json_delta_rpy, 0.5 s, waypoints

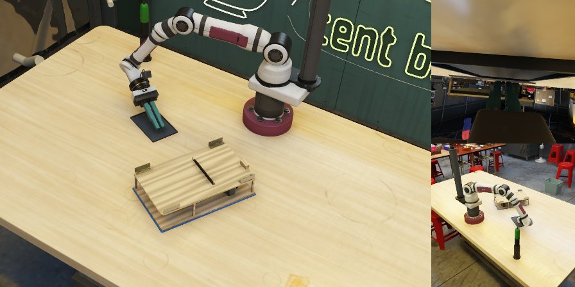R 255 -270 23, 43 80 -41, -88 47 0, 6. Camera 1498 624 1301, -66 -36 -66, -52 85 5

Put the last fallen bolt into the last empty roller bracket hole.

{"arm": {"position": {"x": 55.6, "y": 43.1, "z": 67.5}, "rotation": {"roll": -18.0, "pitch": -8.0, "yaw": 25.0}, "grip": 0.00}}
